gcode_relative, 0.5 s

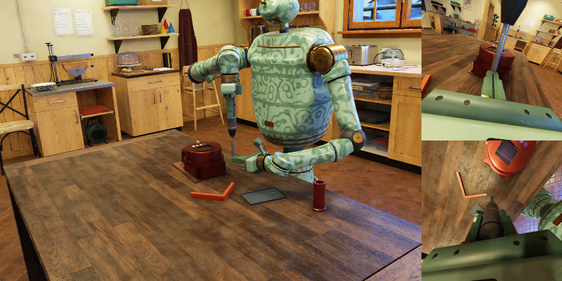R 403 68 288, 0 0 -100, -75 -67 0, 36. L 400 78 108, 25 -96 -11, -97 -25 1, 1. Base. Camera 1244 1215 615, -52 -80 -29, -83 56 -6

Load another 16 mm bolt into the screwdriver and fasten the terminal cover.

T1 G91 G1 X-1.6 Y-0.5 Z-0.6 A0.2 B0.1 C-34.7 S25.6
T2 G91 G1 X0.0 Y0.0 Z0.0 A0.0 B0.0 C0.0 S0.0
